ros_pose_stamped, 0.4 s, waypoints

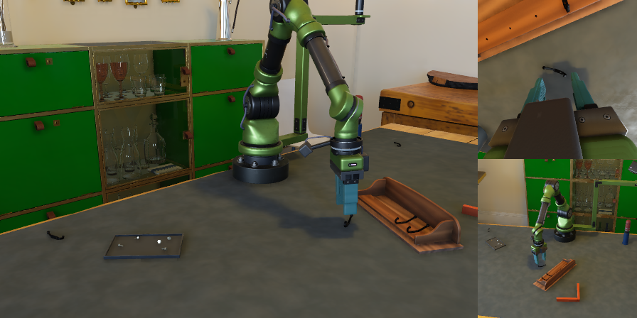R 382 -112 51, 4 5 -100, 77 -63 0, 49. Camera 920 -933 443, -71 65 -29, 68 74 0
pose: {position: {x: 0.3815, y: -0.1117, z: 0.0505}, orientation: {x: -0.903, y: -0.428, z: -0.030, w: 0.012}}
gripper: {position: 0.0492}

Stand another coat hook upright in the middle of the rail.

pose: {position: {x: 0.3869, y: -0.1201, z: 0.0508}, orientation: {x: -0.739, y: -0.673, z: -0.011, w: 0.010}}
gripper: {position: 0.0462}
